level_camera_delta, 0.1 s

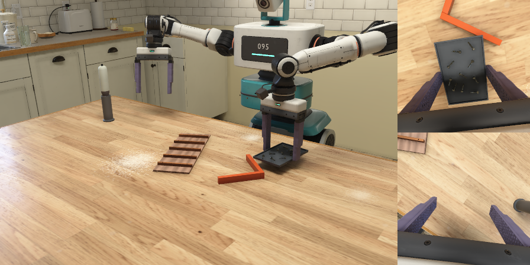R -191 387 1515, -5 97 -23, -97 0 23, 117. L 231 477 1085, 0 100 0, -68 0 73, 96. Base. Camera 1275, -1 35 94, 100 3 0

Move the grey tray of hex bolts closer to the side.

R500500500500500500500 L486497535500514500490 B500500500
